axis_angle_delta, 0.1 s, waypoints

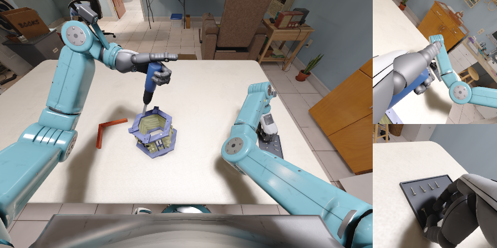R 463 -361 10, 4 -15 -99, -96 -29 1, 4, tips 18 33 106, 18 61 108, 7 43 74. L 434 61 318, -77 -59 -25, -64 69 33, 0, tips 67 -94 80, 22 -48 82, 5 -46 81. Base. Head 0 55. Camera 166 -1 526, 57 0 -82, 0 -100 0

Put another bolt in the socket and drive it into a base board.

right position: 0.0 0.0 0.0; rotation: -0.24 -0.65 0.72 0.8; gripper: 0.4; thumb: 0.1 0.0 0.0; index: 0.0 0.0 0.0; middle: 0.0 0.0 0.0
left position: 0.1 0.1 0.8; rotation: 0.17 0.68 0.71 0.7; thumb: -0.4 -0.2 0.0; index: 0.0 0.1 -0.6; middle: 0.0 0.0 -0.5
base: 0.0 0.0 0.0
head: 0.2 -0.2
